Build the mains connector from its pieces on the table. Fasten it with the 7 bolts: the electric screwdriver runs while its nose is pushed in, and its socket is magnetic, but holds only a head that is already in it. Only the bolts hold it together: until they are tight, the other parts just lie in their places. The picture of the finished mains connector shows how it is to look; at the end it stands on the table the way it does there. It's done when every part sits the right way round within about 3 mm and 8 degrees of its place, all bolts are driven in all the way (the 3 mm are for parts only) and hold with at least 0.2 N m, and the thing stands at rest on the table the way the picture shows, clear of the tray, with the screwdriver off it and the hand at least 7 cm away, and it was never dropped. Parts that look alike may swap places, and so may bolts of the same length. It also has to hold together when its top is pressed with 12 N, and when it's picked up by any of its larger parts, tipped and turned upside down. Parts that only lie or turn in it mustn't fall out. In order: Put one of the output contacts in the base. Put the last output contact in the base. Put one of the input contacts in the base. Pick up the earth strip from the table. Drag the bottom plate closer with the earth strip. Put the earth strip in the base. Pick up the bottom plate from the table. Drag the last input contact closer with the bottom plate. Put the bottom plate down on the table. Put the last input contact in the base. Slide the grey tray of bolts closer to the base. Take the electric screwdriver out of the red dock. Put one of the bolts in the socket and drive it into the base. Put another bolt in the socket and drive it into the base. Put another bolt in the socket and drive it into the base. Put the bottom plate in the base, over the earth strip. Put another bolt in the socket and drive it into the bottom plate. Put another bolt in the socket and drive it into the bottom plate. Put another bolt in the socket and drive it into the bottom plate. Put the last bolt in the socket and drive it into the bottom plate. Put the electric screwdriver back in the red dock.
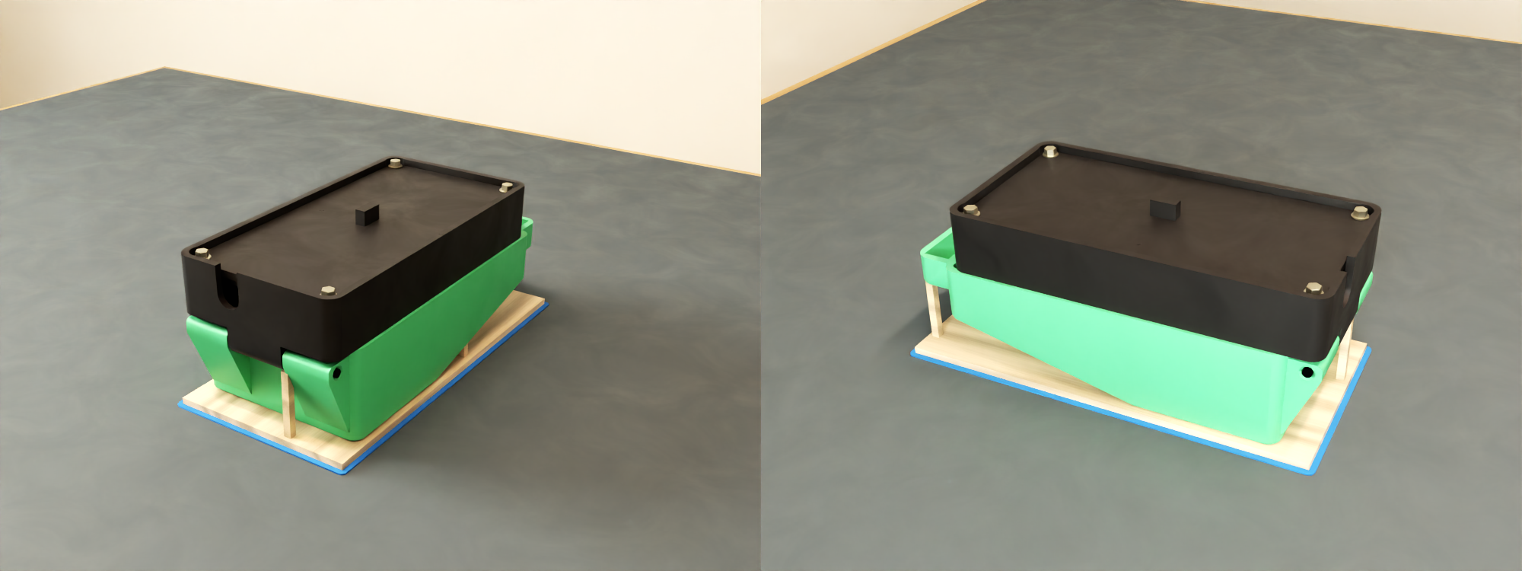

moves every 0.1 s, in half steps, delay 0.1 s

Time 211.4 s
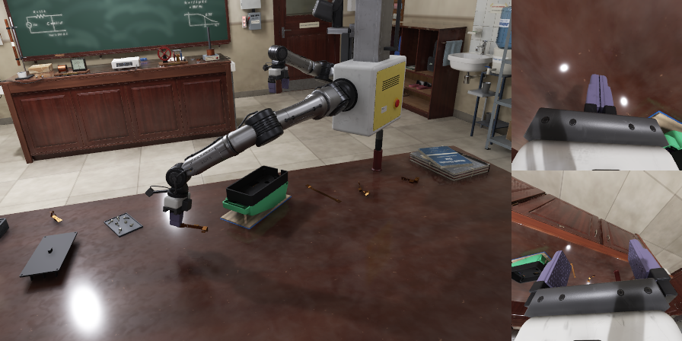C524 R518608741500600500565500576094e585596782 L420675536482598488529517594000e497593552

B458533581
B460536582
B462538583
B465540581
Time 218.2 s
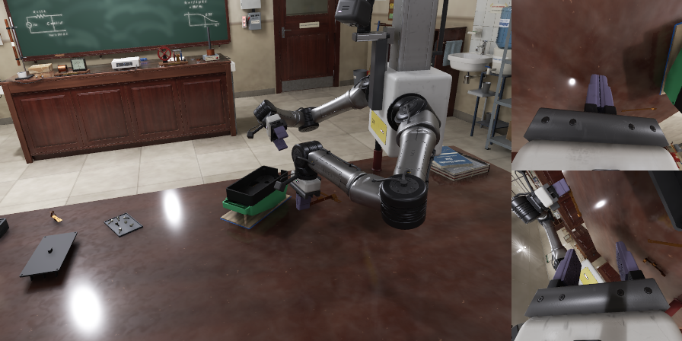C524 R516629607536545418499588547058e552638701 L523649526491599505458492590000e568614456

R514514504478496494500 L481484605507500501500e410530569
R514514504478496494497e520532503 L480482607506498499500
R513512502477496492500 L482480607506498499500
R513512499478496494500 L482478607507500501500
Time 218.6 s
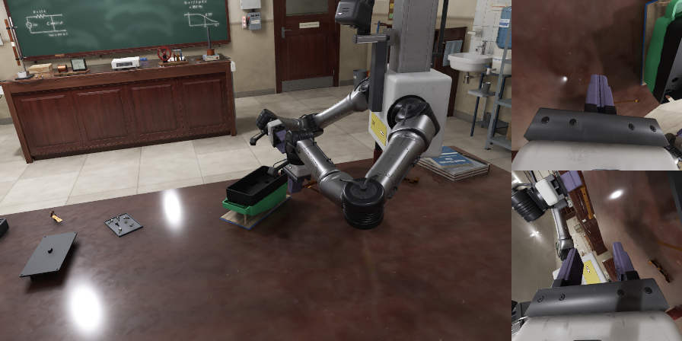C524 R519631608540528413502595532050e557645702 L519645549491599509457488590000e549620472

R516514491484496495500 L483482606505500502500
R519510480489496497500 L484480603505498502500
R518508471495498498500 L482482599506498499500e443488582
R516508471497500499503 L485486584504500500500e454472565
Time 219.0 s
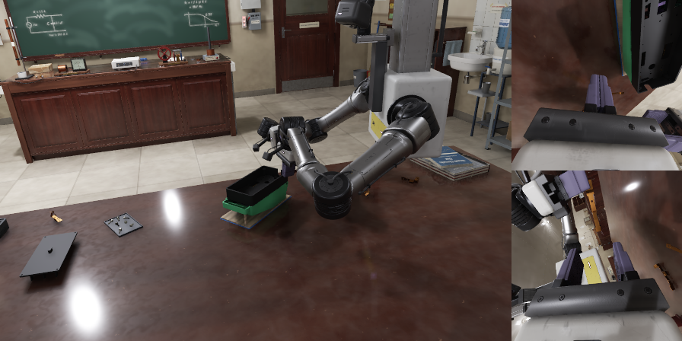C524 R523634605543517412505598521050e560650699 L515641571491599513457484589000e535621491

R511504475 L489490559503500501500
R507504484 L496494534503500501500
L499498514
R502500499500500500503
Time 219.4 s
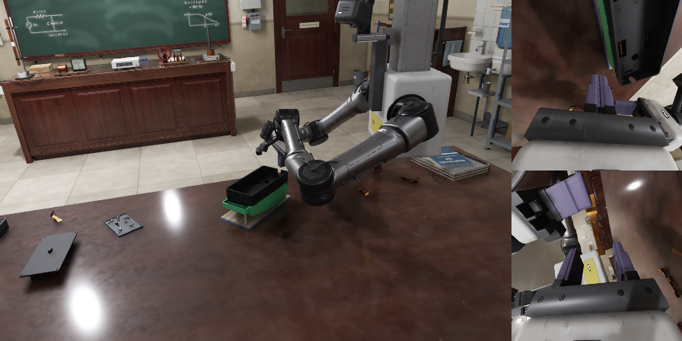C524 R525635601543517411505598521050e560651697 L514640582491598515456482588000e531618498

R500498500500500500495
R500500500
hold
hold
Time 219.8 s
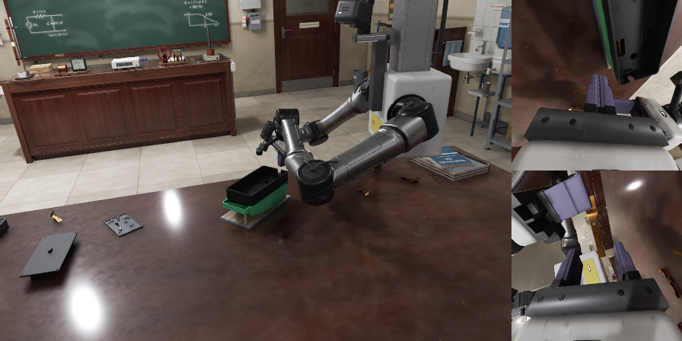C524 R525635601543517411505598521049e560651697 L513640583491598516457482588000e531618498

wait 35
R500500500500500500495
R501500497
R502502492501500502483
R507504484
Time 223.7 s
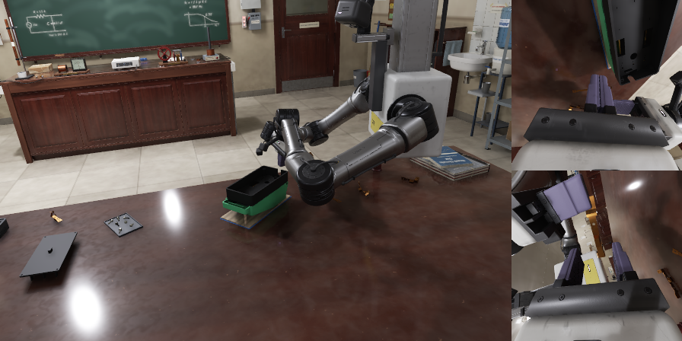C524 R525635600543517411505598521048e560651697 L513640583491598516457482588000e531618498

R510504481499502503474
R511504478499502503500
R511506478501502502490
R511506478501500502500
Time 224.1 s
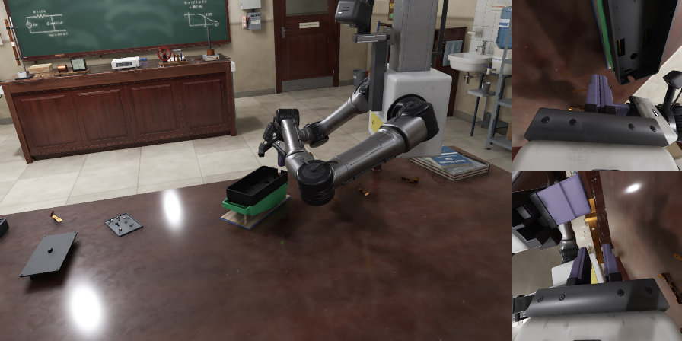C524 R527636595542518411503598521020e560652695 L513640582491598516457482588000e531618498

R509504479
R508502482
R507502487
R503502494
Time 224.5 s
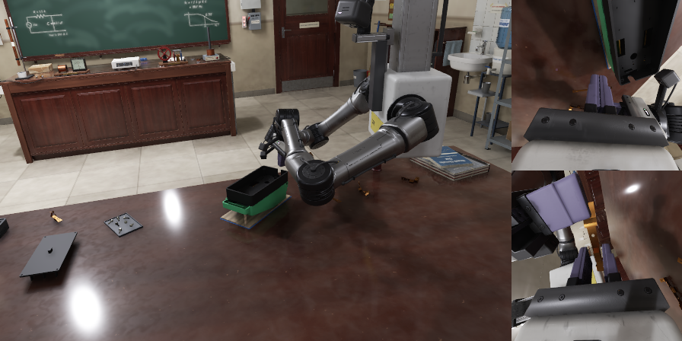C524 R529637592542518411503598521020e559653693 L513640582491598516457482588000e531618498

hold
hold
R498500501500500500480
hold
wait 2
